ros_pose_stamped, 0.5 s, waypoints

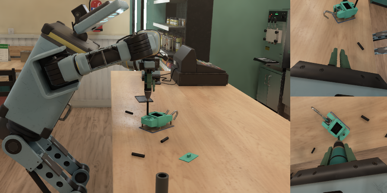R 457 -16 223, 3 -1 -100, 1 -100 1, 36. L 513 316 120, 0 -71 -70, -100 0 0, 10. Base. Camera 294 -1575 578, 9 96 -26, 100 -9 2
right_pose: {position: {x: 0.4574, y: -0.0162, z: 0.2234}, orientation: {x: 1.000, y: 0.004, z: 0.013, w: 0.004}}
right_gripper: {position: 0.0363}
left_pose: {position: {x: 0.5135, y: 0.3158, z: 0.1201}, orientation: {x: 0.652, y: -0.652, z: 0.274, w: 0.274}}
left_gripper: {position: 0.0100}
base: {forward: 0.0000, left: 0.0000, turn_left: 0.000}

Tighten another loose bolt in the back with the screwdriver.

right_pose: {position: {x: 0.4574, y: -0.0162, z: 0.2224}, orientation: {x: 1.000, y: 0.005, z: 0.008, w: -0.001}}
right_gripper: {position: 0.0000}
left_pose: {position: {x: 0.5133, y: 0.3156, z: 0.1202}, orientation: {x: 0.652, y: -0.651, z: 0.275, w: 0.274}}
base: {forward: -0.0001, left: 0.0004, turn_left: 0.000}
